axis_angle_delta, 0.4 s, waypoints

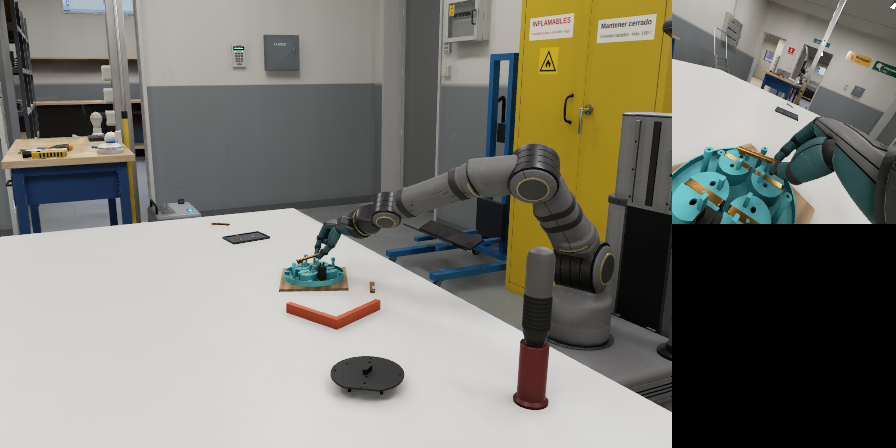R 498 -360 53, 45 -27 -85, 1 -95 31, 0, tips 13 32 104, 14 46 104, 6 37 54. Base. Camera 998 905 448, -38 -89 -23, -92 40 -1

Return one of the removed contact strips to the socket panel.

position: -0.1 -0.1 -0.1; rotation: 0.92 0.09 -0.38 11.5; thumb: 0.2 0.5 -0.2; index: 0.1 -0.4 -0.2
base: 0.0 0.0 0.0
